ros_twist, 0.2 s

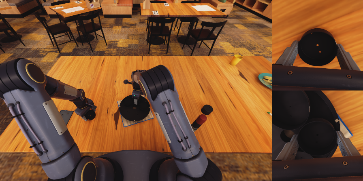R 532 -9 52, 0 0 -100, 95 -30 0, 73. L 417 325 19, -1 -1 -100, -89 46 0, 73. Base. Head 0 50. Camera 50 2 728, 64 0 -77, 0 -100 0

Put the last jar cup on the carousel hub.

right_twist: {linear: {x: -0.008, y: 0.009, z: -0.007}, angular: {x: 0.00, y: 0.00, z: 0.00}}
right_gripper: {position: 0.063}
left_twist: {linear: {x: -0.001, y: 0.000, z: -0.002}, angular: {x: -0.01, y: 0.01, z: 0.00}}
left_gripper: {position: 0.063}
cmd_vel: {linear: {x: 0.000, y: 0.000}, angular: {z: 0.00}}
head: {pan: 0.00, tilt: 0.00}
